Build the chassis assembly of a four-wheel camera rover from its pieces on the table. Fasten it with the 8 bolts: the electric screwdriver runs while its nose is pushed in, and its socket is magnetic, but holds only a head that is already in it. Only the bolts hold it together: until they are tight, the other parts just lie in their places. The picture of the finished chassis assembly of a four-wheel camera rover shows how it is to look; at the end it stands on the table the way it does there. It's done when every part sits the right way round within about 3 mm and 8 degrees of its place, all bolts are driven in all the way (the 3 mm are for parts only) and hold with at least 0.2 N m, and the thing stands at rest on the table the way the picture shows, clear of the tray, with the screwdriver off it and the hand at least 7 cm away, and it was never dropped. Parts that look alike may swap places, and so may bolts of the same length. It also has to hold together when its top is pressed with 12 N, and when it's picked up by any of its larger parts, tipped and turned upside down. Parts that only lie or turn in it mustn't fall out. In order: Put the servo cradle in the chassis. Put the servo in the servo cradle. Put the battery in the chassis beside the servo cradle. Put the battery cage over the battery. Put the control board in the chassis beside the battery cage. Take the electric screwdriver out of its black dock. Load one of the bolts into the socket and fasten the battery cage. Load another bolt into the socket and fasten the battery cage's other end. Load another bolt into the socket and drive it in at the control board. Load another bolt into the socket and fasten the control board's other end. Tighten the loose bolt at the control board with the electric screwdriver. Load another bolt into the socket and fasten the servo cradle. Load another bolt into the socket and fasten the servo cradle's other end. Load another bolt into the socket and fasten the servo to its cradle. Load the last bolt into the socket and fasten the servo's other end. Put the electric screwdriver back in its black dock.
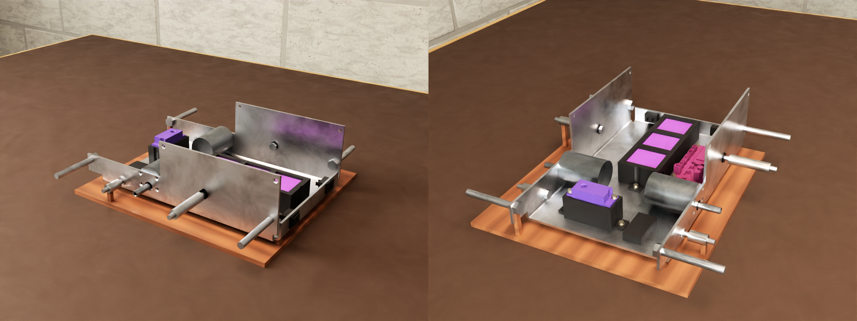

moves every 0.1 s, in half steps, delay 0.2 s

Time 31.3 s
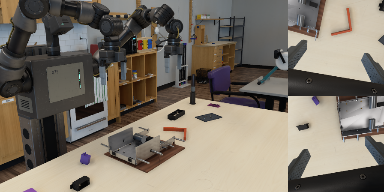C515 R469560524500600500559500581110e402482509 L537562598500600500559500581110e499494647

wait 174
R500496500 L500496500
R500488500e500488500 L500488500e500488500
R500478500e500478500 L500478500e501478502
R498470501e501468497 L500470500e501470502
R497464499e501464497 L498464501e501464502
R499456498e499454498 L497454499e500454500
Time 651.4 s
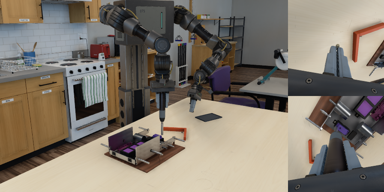C515 R521602567500600501402500483030e472498582 L568632639474589464450455426002e628547706

L474494471478552483500
L475494470475552482500
L475494470475550482500
L474492469475550482500
L475494470476550479500
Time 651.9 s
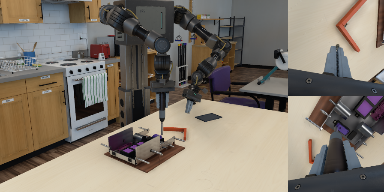C515 R521602567500600501402500483030e472498582 L561631631469586459416455469002e625545698

L475494470476550479500
L477494469474548480500
L476494472474548480500e487484466
L478496476474544480500
L481496476477540481500
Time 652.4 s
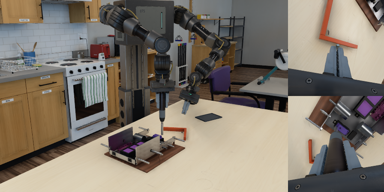C515 R521602567500600500402500483030e472498582 L554629622464582455407470520002e622542690

L483496480481534484500
L485494483483528487500
L487494487487524489500
L491496489490518492500
L495498491491512493500
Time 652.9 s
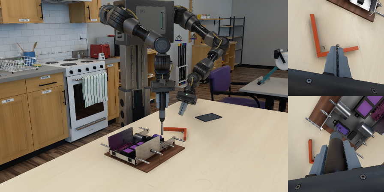C515 R521602567500600500402500483030e472498582 L549628616461579452417492555002e618539683

hold
L497498499497502499500
hold
hold
hold
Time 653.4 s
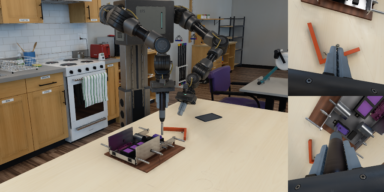C515 R521602567500600501402500483030e472498582 L548628614460578451423500564002e617538681

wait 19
R500490500
R502476499
R503458501
R503440505
R506432515502500496500
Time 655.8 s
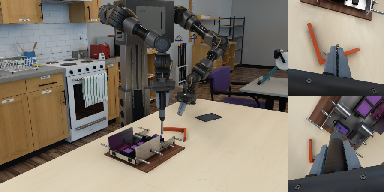C515 R521600567500600500402500483030e472496582 L548628614460578451423500564002e617538681

R514436531509500492500
R520454549514500489500
R527476561520500486500 L500500500
R527492565520500483500
R527500565520500483500
